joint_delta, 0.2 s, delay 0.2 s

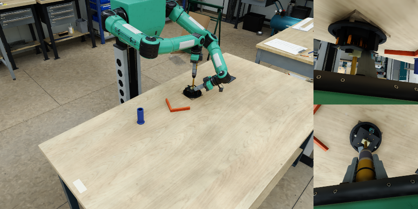R joints 84 7 -96 95 -97 83 -120, 499 94 197, 1 1 -100, -49 87 0, 30. L joints 55 24 -74 63 -67 96 68, 532 90 63, -68 -46 -57, 56 -83 1, 0. Torso joints 691. Base. Camera 1391 -1075 960, -59 55 -59, 68 74 0

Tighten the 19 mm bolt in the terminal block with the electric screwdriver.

R496500497497498496498490 L499499498499496497500500 B500500500
